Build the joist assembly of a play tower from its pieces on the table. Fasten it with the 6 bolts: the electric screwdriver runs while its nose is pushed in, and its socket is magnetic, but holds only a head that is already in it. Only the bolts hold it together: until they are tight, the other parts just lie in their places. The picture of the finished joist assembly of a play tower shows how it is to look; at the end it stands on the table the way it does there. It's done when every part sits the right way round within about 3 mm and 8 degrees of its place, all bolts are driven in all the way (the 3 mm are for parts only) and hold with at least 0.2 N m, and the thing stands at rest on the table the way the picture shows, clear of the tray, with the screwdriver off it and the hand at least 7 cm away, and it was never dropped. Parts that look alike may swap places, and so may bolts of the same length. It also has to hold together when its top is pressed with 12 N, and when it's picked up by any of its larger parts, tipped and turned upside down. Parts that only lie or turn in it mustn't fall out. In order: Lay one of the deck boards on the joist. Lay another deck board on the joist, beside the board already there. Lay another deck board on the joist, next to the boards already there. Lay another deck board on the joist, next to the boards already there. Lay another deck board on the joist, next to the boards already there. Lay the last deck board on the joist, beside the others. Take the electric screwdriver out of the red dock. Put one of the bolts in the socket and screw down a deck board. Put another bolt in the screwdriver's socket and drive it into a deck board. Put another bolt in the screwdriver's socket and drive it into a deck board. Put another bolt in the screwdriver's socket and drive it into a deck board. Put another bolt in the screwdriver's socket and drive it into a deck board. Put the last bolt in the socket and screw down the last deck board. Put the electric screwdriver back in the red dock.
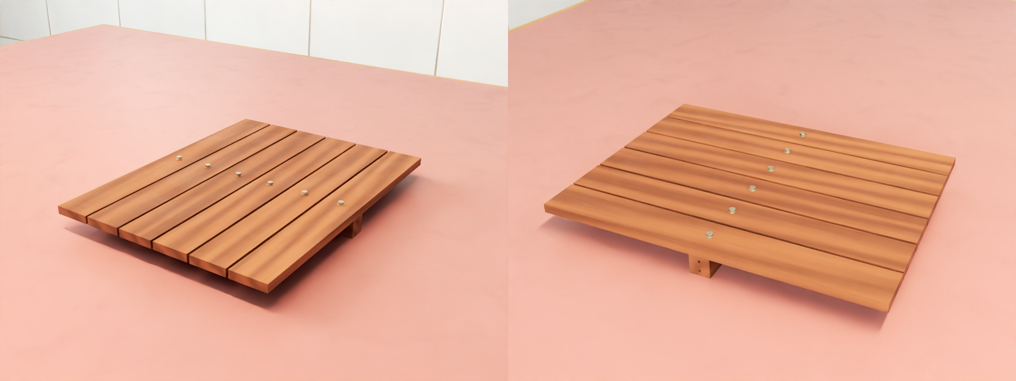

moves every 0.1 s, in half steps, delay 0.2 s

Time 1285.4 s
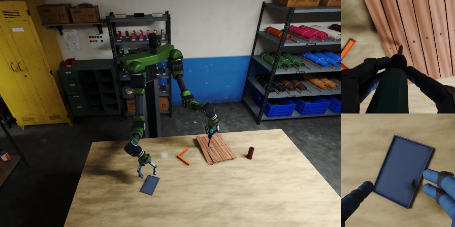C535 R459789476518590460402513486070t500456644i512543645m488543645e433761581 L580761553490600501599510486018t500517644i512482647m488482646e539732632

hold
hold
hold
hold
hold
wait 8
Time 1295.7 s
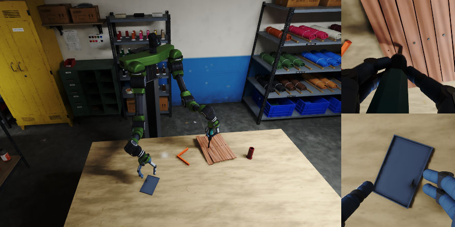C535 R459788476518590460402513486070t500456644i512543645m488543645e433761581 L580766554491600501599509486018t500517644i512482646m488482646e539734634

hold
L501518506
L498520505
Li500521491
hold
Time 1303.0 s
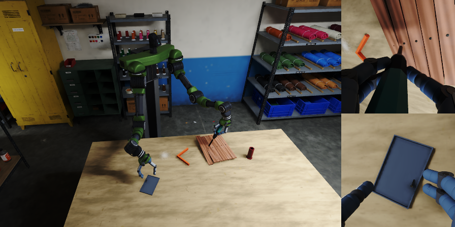C535 R459789476518590460402513486070t500456644i512543645m488543645e433761581 L594763556455589492589544484018t500517644i512482647m488481646e557723635

hold
hold
Lm500520492
hold
hold
hold
hold
hold
hold
hold
hold
hold
hold
hold
hold
hold
hold
hold
hold
hold
hold
hold
hold
hold
hold
hold
hold
hold
hold
hold
hold
hold
Lm500519493
Li500522491
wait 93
Li500522490
hold
hold
hold
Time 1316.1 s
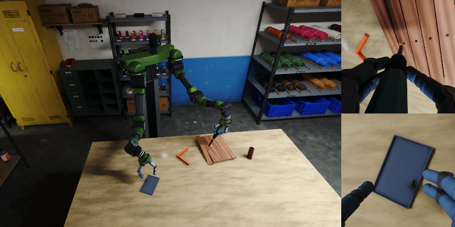C535 R459789476518590460402513486070t500456644i512543645m488543645e433761581 L594763556455589492589544484018t500517644i512482647m488481646e557723635

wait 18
R504510503
R509530500
R513550498
R513558496
R512552497
R507538501
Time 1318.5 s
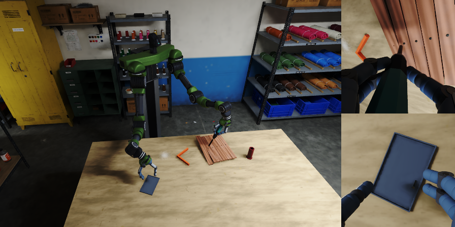C535 R460793476518590460402513486070t500456644i512543645m488543645e433761581 L594763556455589492589544484018t500517644i512482647m488481646e557723635

R506522504
R507510505
R512506506
R514504507
R514504507
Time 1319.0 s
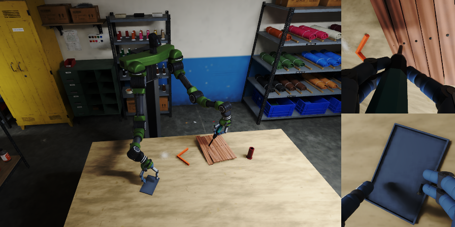C535 R462801475518590460402513485070t500456644i512543645m488543645e434762582 L594763556455589492589544484018t500517644i512482647m488481646e557723635

R514502507
R515498508
R515496508
R515496508
R514496507
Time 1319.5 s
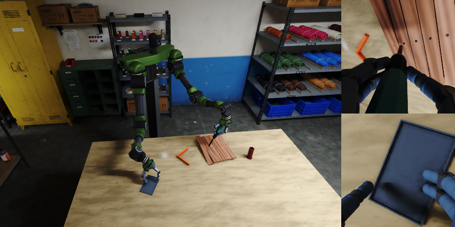C535 R465803476518590460402513486070t500456644i512543645m488543645e435762583 L594763556455589492589544484018t500517644i512482647m488481646e557723635

R513496505
R513494505
R511488504
R504480505
R491464500
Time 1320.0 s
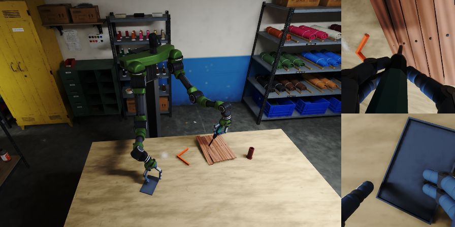C535 R468802477518590460402513486070t500456644i512543645m488543645e436763583 L594763556455589492589544484018t500517644i512482647m488481646e557723635

R476444492
R468434489
R468438489
R477456493
hold
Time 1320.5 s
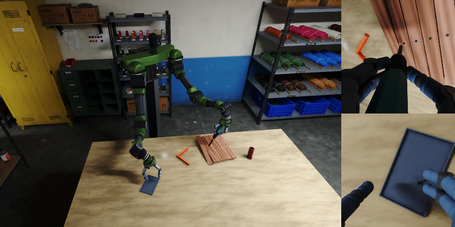C535 R466794476518590459402513486070t500456644i512543645m488543645e435761581 L594763556455589492589544484018t500517644i512482647m488481646e557723635

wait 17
Lt500476488
hold
hold
hold
hold
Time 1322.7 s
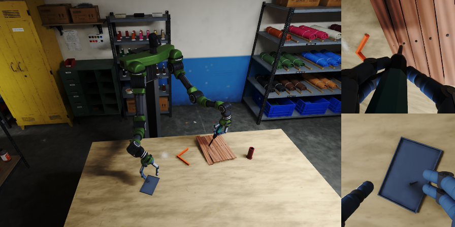C535 R463789475518590460402513486070t500456644i512543645m488543645e434760579 L594763556455589492589544484018t500517644i512482647m488481646e557723635

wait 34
Lm500518494
hold
hold
Lm500519493
hold
hold
hold
hold
hold
hold
hold
hold
Li500522491
hold
hold
hold
hold
hold
hold
hold
hold
hold
hold
hold
Rt500503496i500496496m500497496
R497498504504504500500t500504500i500497500m500497500
R495500503510510502500t500511498i500492499m500493499
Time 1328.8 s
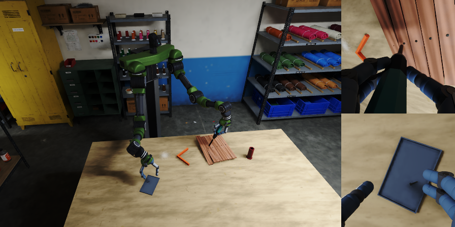C535 R463789475518590460402513486070t500456644i512543645m488543645e434760579 L594763556455589492589544484018t500517644i512482647m488481647e557723635

R491504504520518504500t500517496i500488498m500488498
R488506503528526507500t500519494i500485496m500485496
R487508504535530508500t500516495i500487497m500487497
R485510505537534509500t500509496i500492497m500492497
R483512506539536508500t500504497i500496497m500496497
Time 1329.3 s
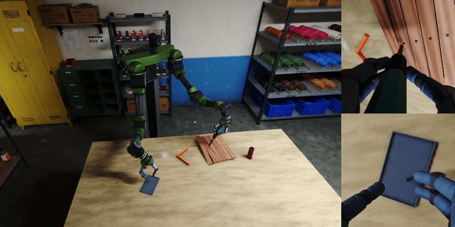C535 R461790475511595469401511498035t500475638i512528641m488528641e435759577 L594763556455589492589544484018t500517644i512482647m488481647e557723635

R481512507537536509500t500514481i500484483m500484483
R483510506532530507500t500513483
R487506504525522506500t500501497i500494495m500494495
R493504503515514504500t500493506i500503503m500503503
hold
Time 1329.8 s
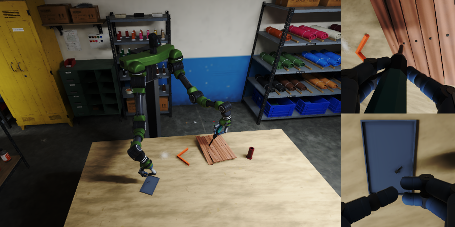C535 R458794476501600495403503525000t500493621i512510625m488510626e436753570 L594763556455589492589544484018t500517644i512482647m488481647e557723635

R499498503
hold
hold
hold
hold
hold
hold
hold
hold
hold
hold
hold
Lt500477489
hold
hold
hold
hold
hold
hold
hold
hold
hold
hold
hold
hold
hold
hold
hold
hold
hold
hold
hold
hold
hold
hold
Lm500520492
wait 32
R499500503
R497514499t500501500m500499500
R497534493500502500500t500500501m500500501
